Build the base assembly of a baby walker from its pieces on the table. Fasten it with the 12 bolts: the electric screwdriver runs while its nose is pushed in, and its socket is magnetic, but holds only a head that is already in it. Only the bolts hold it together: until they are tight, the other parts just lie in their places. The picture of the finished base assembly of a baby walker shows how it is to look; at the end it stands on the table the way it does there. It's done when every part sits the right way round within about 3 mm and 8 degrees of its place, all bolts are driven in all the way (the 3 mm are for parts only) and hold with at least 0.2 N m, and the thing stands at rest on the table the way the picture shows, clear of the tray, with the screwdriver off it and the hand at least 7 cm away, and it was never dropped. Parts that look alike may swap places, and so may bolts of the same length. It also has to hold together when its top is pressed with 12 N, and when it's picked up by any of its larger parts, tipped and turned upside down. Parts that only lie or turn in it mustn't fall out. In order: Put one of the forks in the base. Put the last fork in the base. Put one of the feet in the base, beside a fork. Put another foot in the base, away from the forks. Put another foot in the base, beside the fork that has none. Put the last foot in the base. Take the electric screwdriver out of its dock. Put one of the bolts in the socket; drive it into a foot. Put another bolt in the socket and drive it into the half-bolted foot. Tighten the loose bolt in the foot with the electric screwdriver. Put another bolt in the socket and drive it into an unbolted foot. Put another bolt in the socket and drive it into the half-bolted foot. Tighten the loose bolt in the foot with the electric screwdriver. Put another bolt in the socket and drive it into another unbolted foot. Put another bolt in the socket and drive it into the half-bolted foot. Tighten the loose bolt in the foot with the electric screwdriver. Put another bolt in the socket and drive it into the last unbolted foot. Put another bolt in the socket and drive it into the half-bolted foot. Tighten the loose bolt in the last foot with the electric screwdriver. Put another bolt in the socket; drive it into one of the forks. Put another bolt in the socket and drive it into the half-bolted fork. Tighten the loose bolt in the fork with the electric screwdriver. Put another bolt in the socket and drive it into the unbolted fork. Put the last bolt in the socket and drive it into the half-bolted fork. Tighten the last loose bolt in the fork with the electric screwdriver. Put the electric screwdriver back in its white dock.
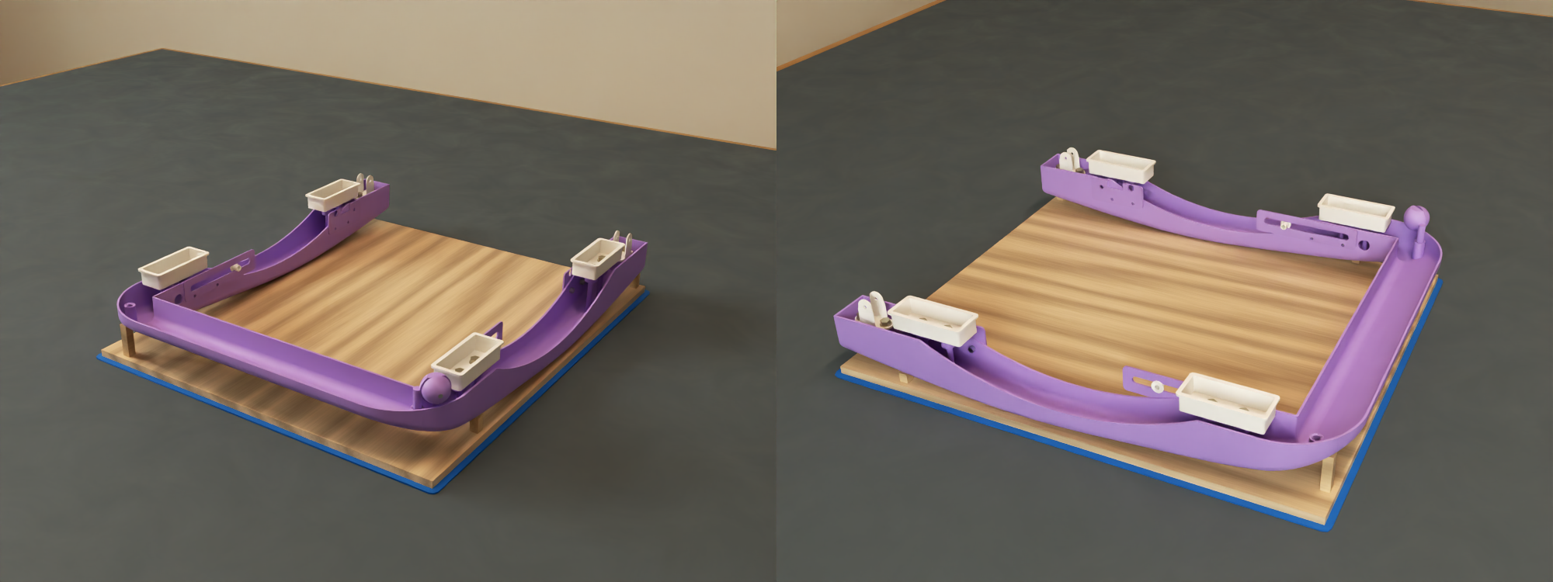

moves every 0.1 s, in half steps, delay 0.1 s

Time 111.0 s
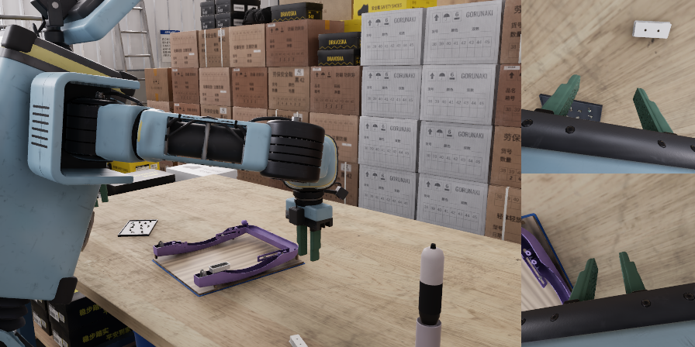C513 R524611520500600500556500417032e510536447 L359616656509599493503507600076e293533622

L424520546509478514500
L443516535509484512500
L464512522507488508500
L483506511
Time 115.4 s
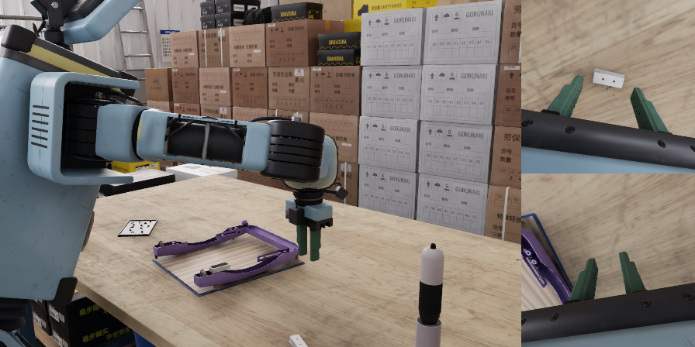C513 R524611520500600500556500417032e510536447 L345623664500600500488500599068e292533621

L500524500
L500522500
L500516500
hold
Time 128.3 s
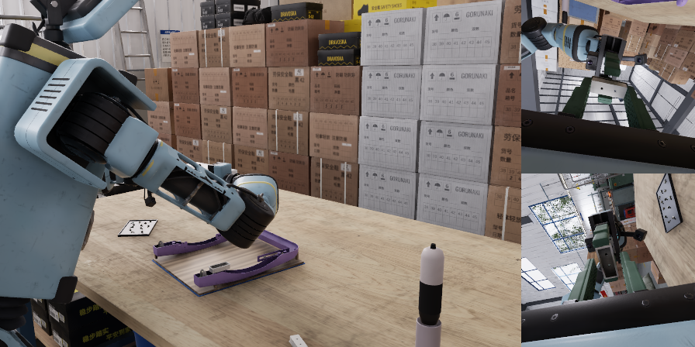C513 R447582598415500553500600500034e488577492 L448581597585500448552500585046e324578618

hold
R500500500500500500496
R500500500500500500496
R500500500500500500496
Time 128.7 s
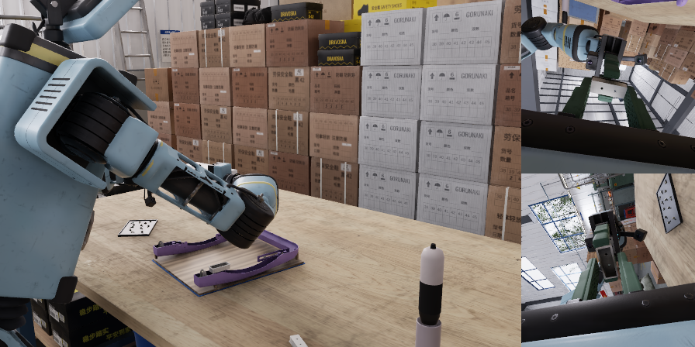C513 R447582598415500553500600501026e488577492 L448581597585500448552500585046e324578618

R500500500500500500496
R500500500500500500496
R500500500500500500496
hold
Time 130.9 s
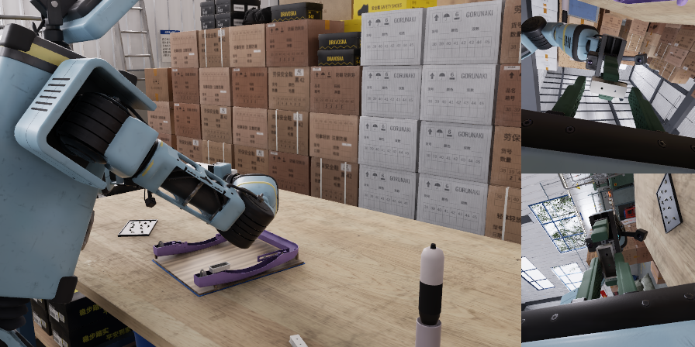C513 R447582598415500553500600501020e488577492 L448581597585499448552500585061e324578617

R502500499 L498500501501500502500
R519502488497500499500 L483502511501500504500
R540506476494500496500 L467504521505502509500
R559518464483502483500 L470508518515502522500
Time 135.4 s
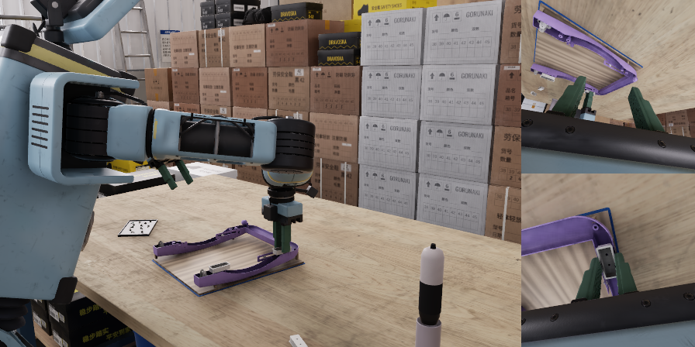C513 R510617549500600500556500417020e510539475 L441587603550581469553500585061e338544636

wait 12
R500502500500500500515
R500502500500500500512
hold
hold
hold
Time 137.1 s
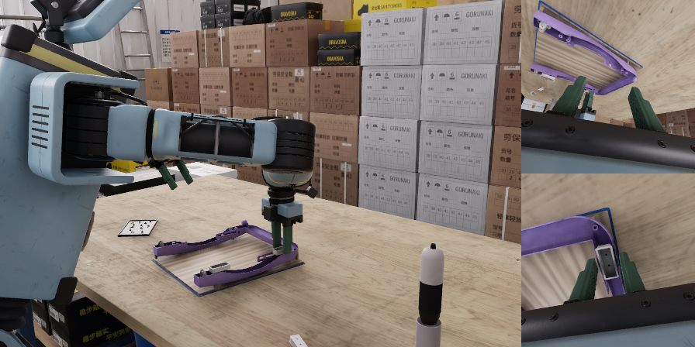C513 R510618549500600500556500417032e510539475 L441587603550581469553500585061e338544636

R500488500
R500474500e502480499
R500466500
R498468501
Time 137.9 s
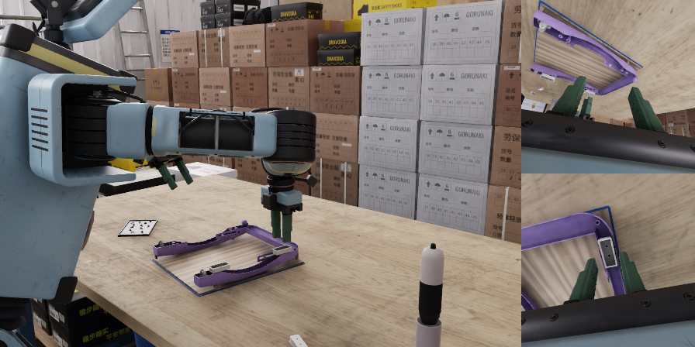C513 R510610549500600500556500417032e511535474 L441587603550581469553500585061e338544636

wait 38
R500500494500498500540
R502502467500494500540
R508504437500492500540
R513506411500488500500
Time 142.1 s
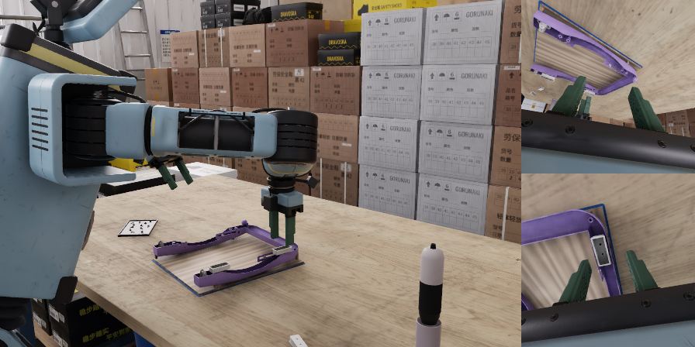C513 R511611542500600500559500419065e511535468 L441588603550581468553500585061e338544636

R514506398500486500500
R516506395500484500500e493490402
R514506396500484500500
R516506395500486500500
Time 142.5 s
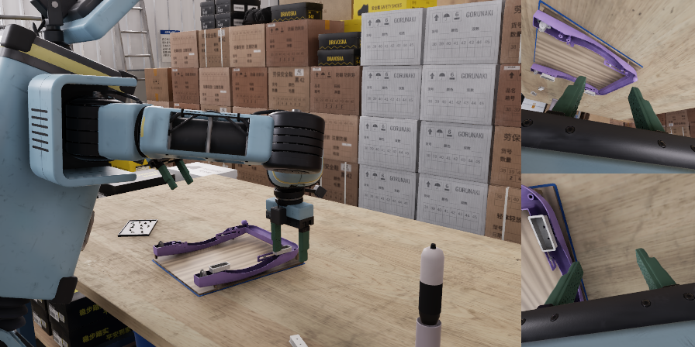C513 R514612520500600501568500427076e510533446 L441588603550581468553501585061e338544636

R514506392498486501500
R514508392498484501500
R512510392500484500500
R513508394500484500500
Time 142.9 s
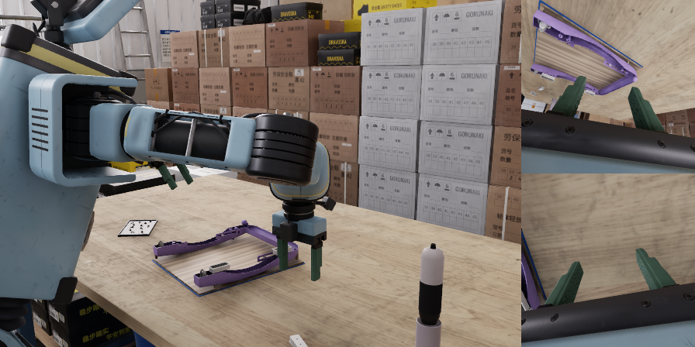C513 R518614496500600501576500435076e503532425 L441587603550581468553500585061e338544636

R513506394498484501500
R513508394498486501500
R512508392500486500500
R514506392500484500500
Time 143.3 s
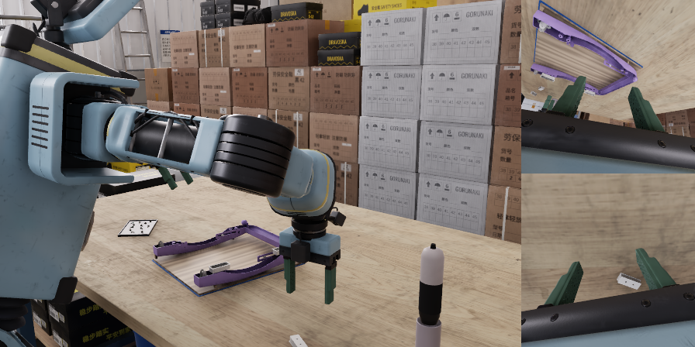C513 R521615473500600501583500444076e491531408 L441588603550581468553500585061e338544636

R514506392500484500500
R515506394500484500500
R515506394498484501500e445494457
R515506394498486501500 Le500498500
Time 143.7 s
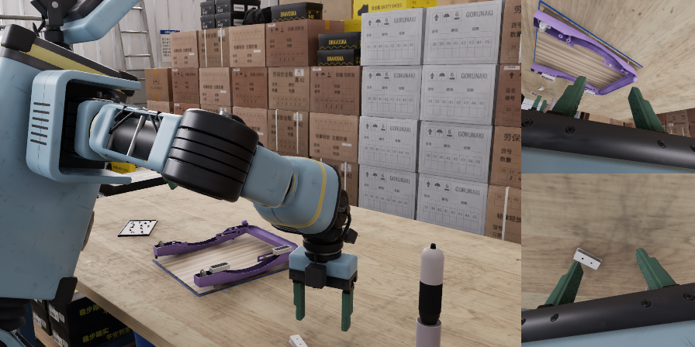C513 R525617450500600501589500455076e480528396 L441588603550581469553500585061e338545636

R513506394500486500500e451496467
R516504397499486498500 Le499488496
R511512406498486501500e466506479
R513502427500488500500
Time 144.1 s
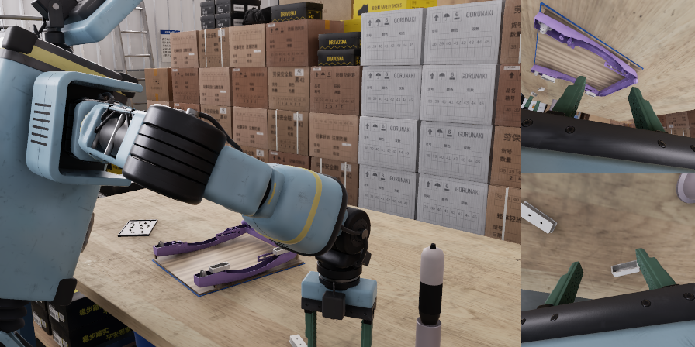C513 R528617428501600500594500465076e471526390 L441586603551580469553499585061e338543636

R503508447500492500500
R503500473
hold
hold
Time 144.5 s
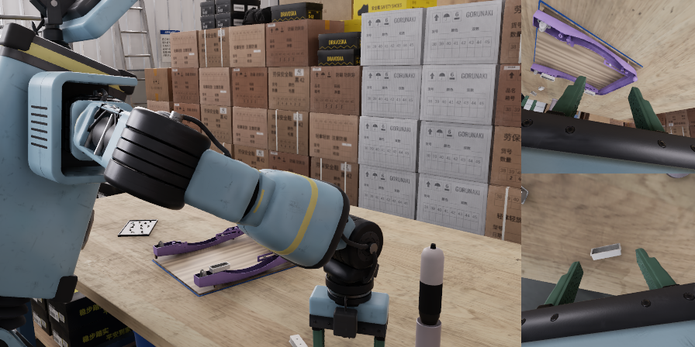C513 R529619420501600501595500468076e468527389 L441587603550581469553500585061e338543636

hold
hold
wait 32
R498508501500500500496
R496524501500502500500
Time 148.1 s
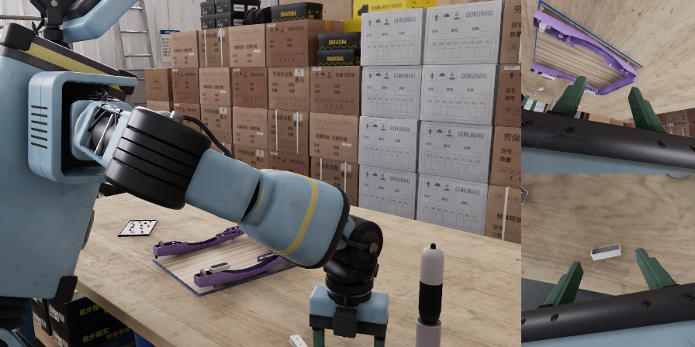C513 R529619421501600500595500468074e469527389 L441587603550581469553500585061e338543636

R496534501500504500496
R500532500500502500496
R500526500500502500496
R499522498500500500496
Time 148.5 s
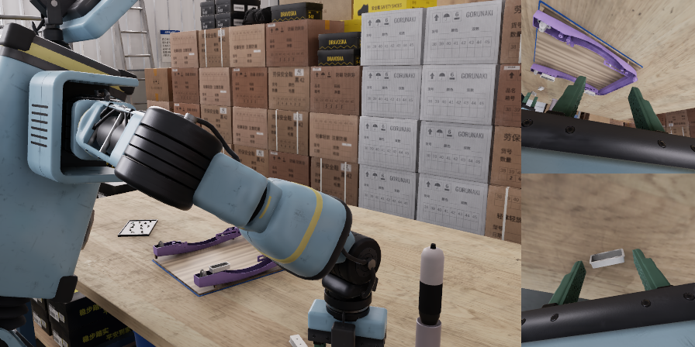C513 R528626421500600500594500466066e472527391 L441587603550581469553500585061e338543636

R500516500500500500500
R500508500
hold
hold
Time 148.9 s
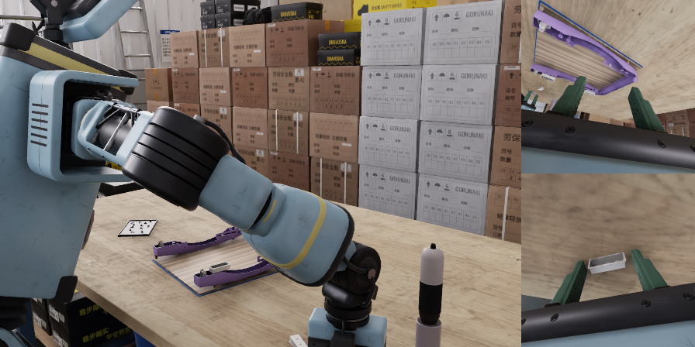C513 R528628421500600500594500466064e473528392 L441587603550581469553500585061e338543636

R499500498500500500496
hold
R500500500500500500496
hold
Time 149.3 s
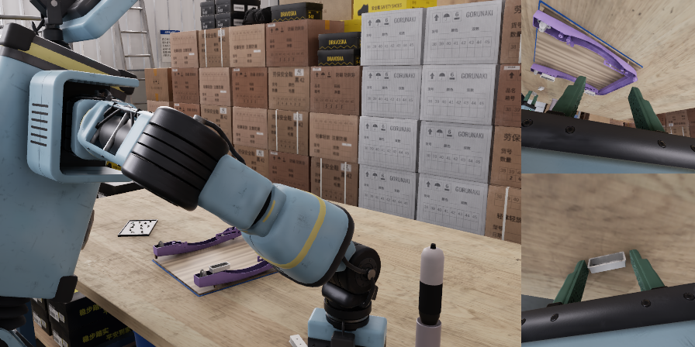C513 R528628420500600500594500466056e473528392 L441587603550581469553500585061e338543636

R500500500500500500496
hold
R500500500500500500496
hold
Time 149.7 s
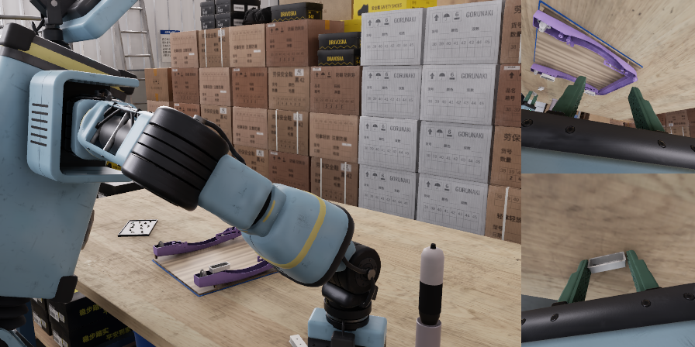C513 R528628420500600500594500466049e473528392 L441587603550581469553500585061e338543636

R500500500500500500496
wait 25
L500500500502500499496
R497482503500498500500 L502500482507510497500
R495460508501496502500 L505502457515524494496
R481456533507488506500e480500488 L508504431525536493500
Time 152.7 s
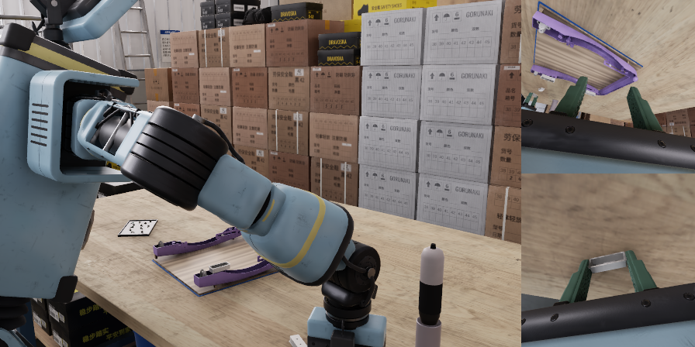C513 R528625421500600500594500467049e471527390 L441588600550581469557496582053e340544636

R462466568511478513500 L508504415532544490496
R451478590514470514500 L510504408536550488500
R444486594515468516500e512504508 L509510407534552489497
R443484592515468516500 L511504406534550489500e584500489
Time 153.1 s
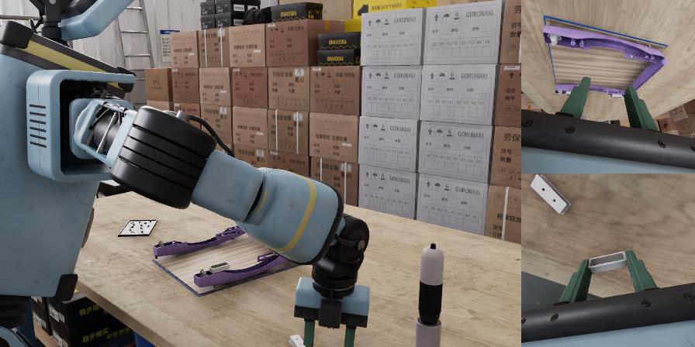C513 R519618436491599508598510484049e471527391 L443589582546585473580474554046e354545635

R442484589515468518500e520508512 L509504407535550491500
R446480589516468515500 L514496409534552489500
R444486590517468517500 L511510406532554494500
R445480592516468515500 L514498409531552492500e597474456
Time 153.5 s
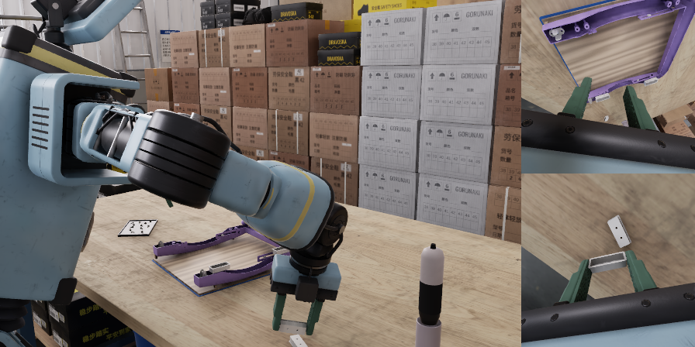C513 R506615455477596515597522510049e476528394 L446590561542588478591459512046e375543630

R444484588516470515500 L509506411529550493500
R444484590518470514500 L508506426526542494500
R444484588518470514500 L505506447518530497500
R444482590520472514500 L504500471510516498500
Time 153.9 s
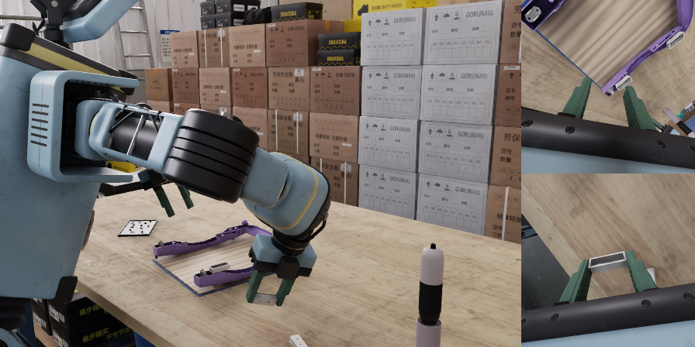C513 R494611475462591519589530536049e486529402 L449591544539591483586458472046e392539620

R444482590522472513500 L500500489504506499500
R443482591524472512500
R444480590525474510500e543506552
R445482592527476509500
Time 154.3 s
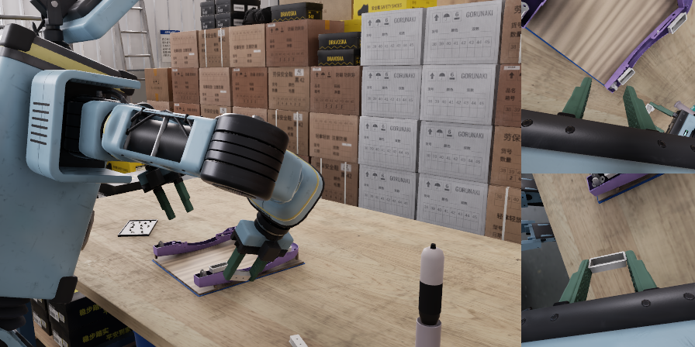C513 R481607494449583524576530558049e496532413 L449591542539591484584458466046e393538619

R445484592530476510500
R444486590530476512500e541512568
R449482590530478510500
R449482590527478509500
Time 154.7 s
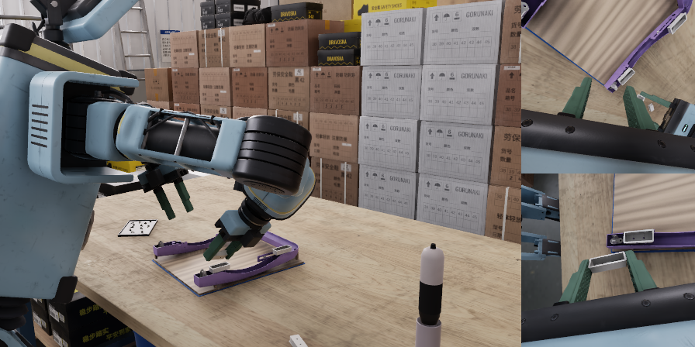C513 R469604514438573530561521576049e504534428 L449591542539591484584458466046e394539619

R446482589528476511500
R447484585528476511500
R449484579527478509500e515526578
R459486567522484507500
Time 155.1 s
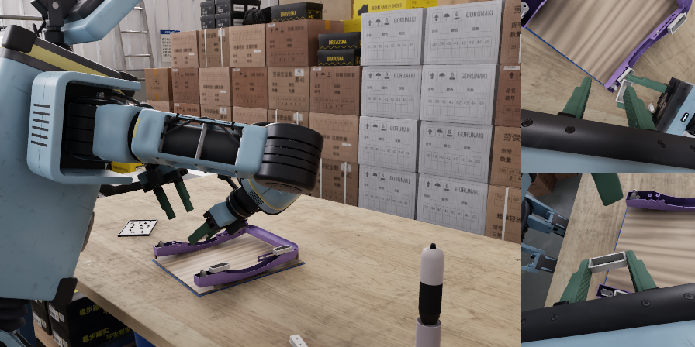C513 R457600532427561531545508589049e509540446 L449591542539591484584458466046e393539619

R472488549517488506500
R485494527510494505500
hold
hold
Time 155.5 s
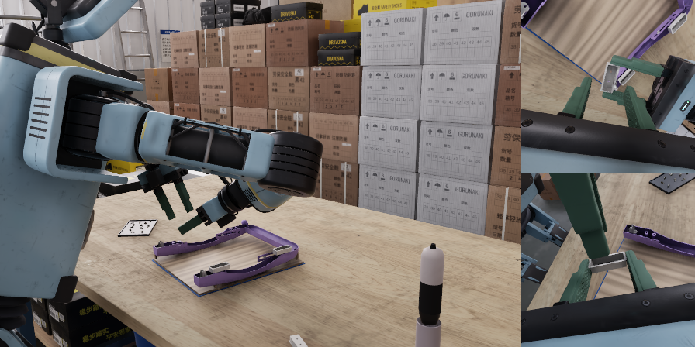C513 R451598541423555532538500593049e510543453 L449591542539591484584458466046e393538619

R499500498
hold
R500500500
hold
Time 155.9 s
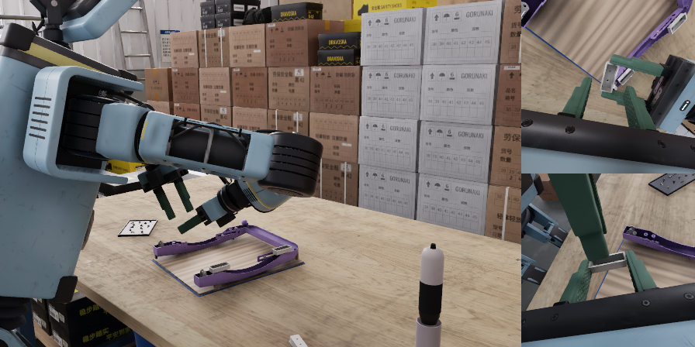C513 R451598541423555532538500593049e510543453 L449591542539591484584458466046e393538619

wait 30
L500500500500500500496
L506510500
L513520499500502500496
L515524499500502500496
L512524498
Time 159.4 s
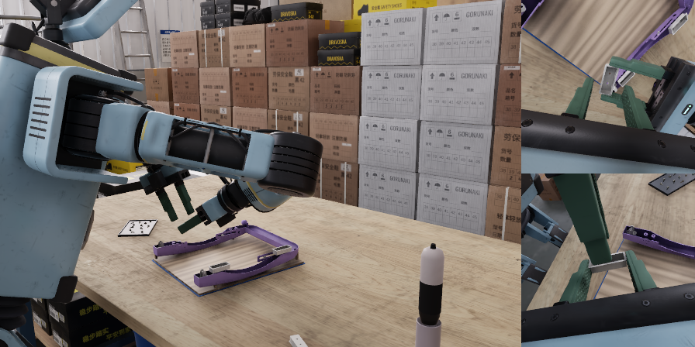C513 R451598541423555532538500593049e510543453 L451593542539591484584458466038e394540618

L509522496500500500496
L507518495
L505510496
hold
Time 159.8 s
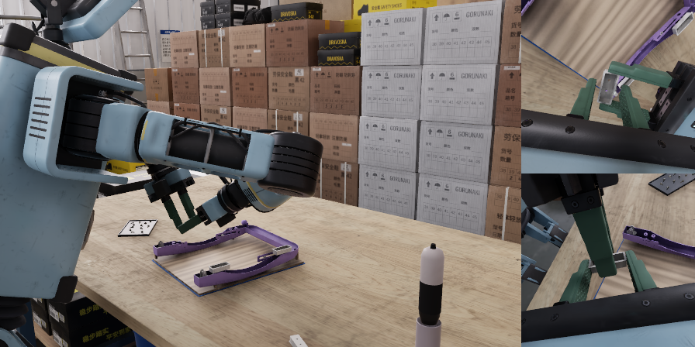C513 R451598541423555532538500593049e510543453 L453598541539591484584458466034e395543617

hold
L500500500500500500496
hold
L500500500500500500496
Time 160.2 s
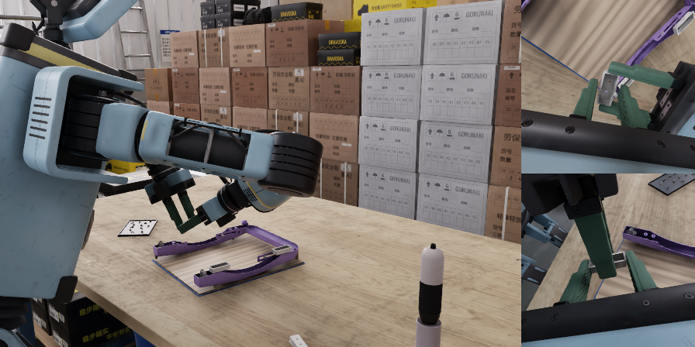C513 R451598541423555532538500593049e510543453 L453598541539591484584458466030e395543617

hold
L498500501500500500496
hold
L500500500500500500496
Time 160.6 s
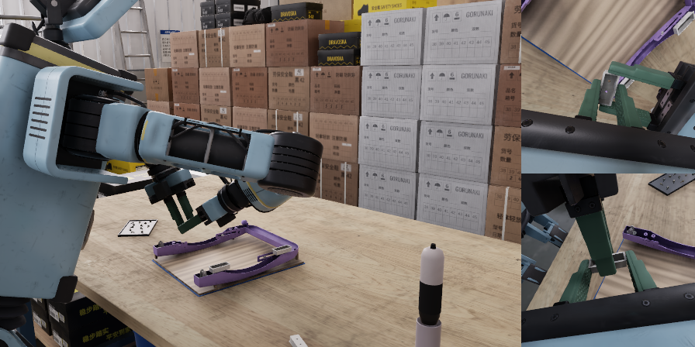C513 R451598541423555532538500593049e510543453 L452598541539591484584458466022e395543617

hold
L502500499500500500496
hold
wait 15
R498500501500498500515
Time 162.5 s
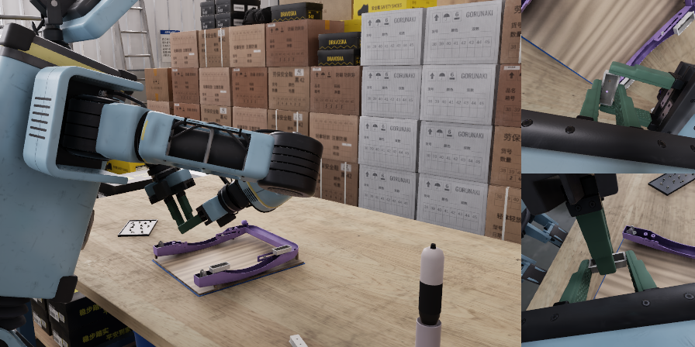C513 R452598541423555532538500593049e510543453 L453598541539591484584458466020e395543617

hold
hold
hold
R502500499500500500512 L498500501
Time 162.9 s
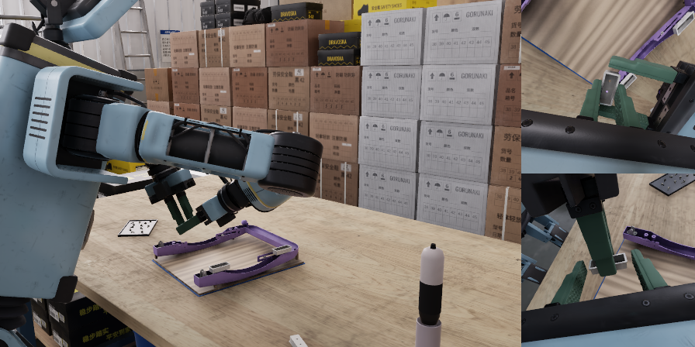C513 R451598541423555531537500593064e510543453 L453598541539591484584458466020e395543617

R520490490499500498500 L488486507501502502500
R541480478 L476472516504506505500
R553488454499494487500e499472458 L466490534511520511500
R555508425500486477500 L458526553517534521500
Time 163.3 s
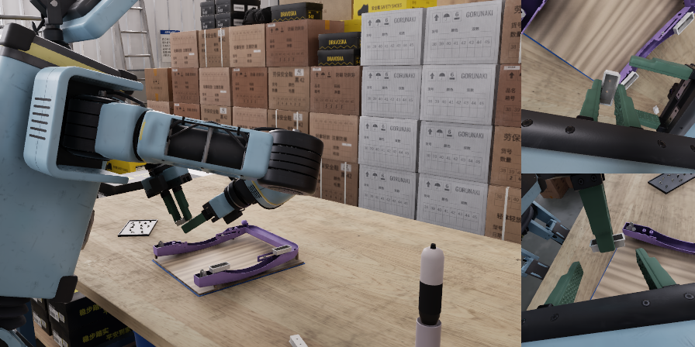C513 R459595536425559530535498593076e510539447 L448595544534593485583463458020e392539620

R556522410499480470500 L453546563521542526500
R556526406499480468500e483474438 L452546565521544526500
R556530406497480469500 L453544563520542524500
R556530406497478469500 L457540561519540523500
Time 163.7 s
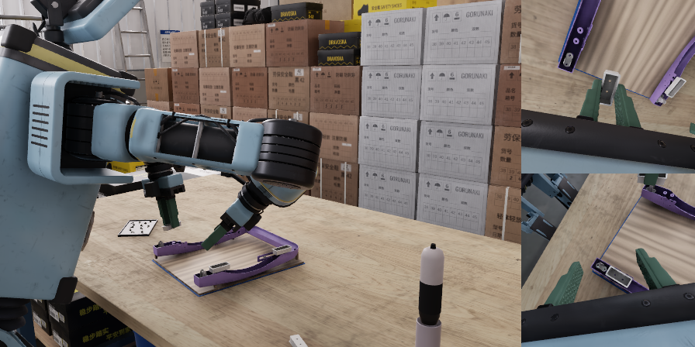C513 R471600516436574520521492597076e506534433 L438605558512599491570486430020e387536624

R558532405496478467500 L464532550516532520500
R560530406498480467500 L476522537512522515500
R561530408499480468500 L487514522507512508500
R564530409497480469500
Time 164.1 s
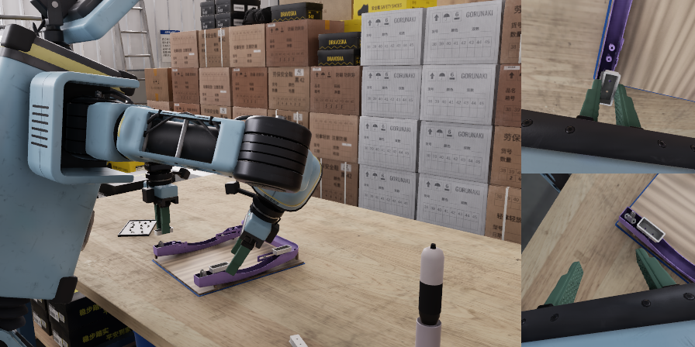C513 R484607496453588510504490599076e500532419 L432610567500600499557499418020e386535625

R564528411496480467500
R565528413498480467500
R563528414498480467500
R561526412499480468500
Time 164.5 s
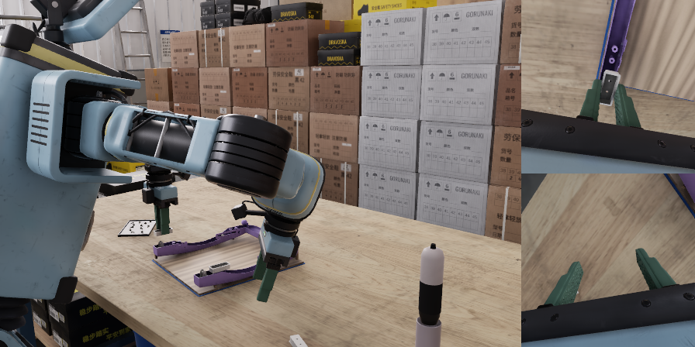C513 R499613477475597504487493599076e491531407 L432610567500600499557500418020e386535625

R560524415499480468500
R556522416497482469500e454494458
R545516433497486475500 Le504492499
R531512452498490484500e472498477
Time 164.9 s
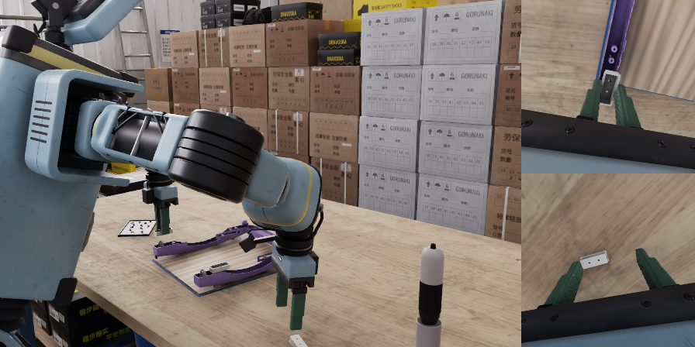C513 R510618460496600501473498596076e482529399 L431611567499600499557500418020e386535625

R518506474500494489500
hold
R503496501
hold
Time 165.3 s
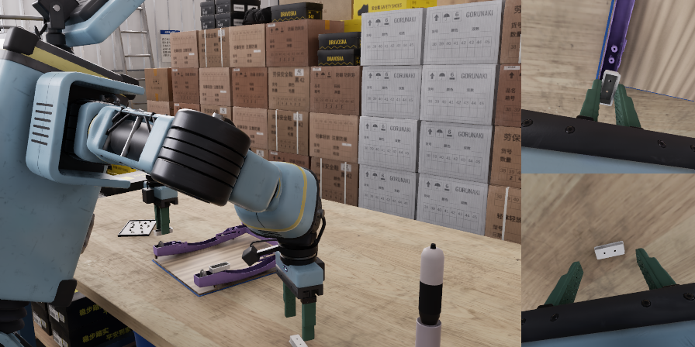C513 R513619457501600501470499595076e480528397 L432610567500600499557500418020e386535626

hold
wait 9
L514506509
L532516522
L536526527
